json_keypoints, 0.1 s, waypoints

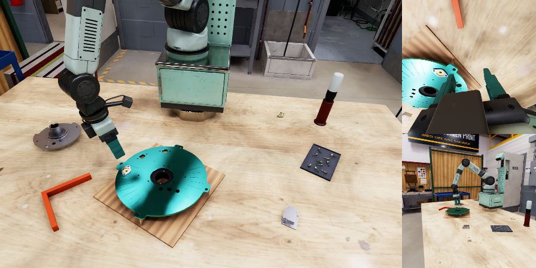R 371 -196 86, -14 15 -98, -74 -67 0, 65. Camera 916 107 600, -78 -6 -62, -11 99 3
{"arm": {"points": [387.7, -213.8, 203.2, 402.5, -167.8, 85.5, 339.6, -224.2, 85.9]}}

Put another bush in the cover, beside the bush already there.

{"arm": {"points": [368.0, -242.5, 198.4, 381.0, -190.1, 83.3, 313.0, -240.2, 83.7]}}
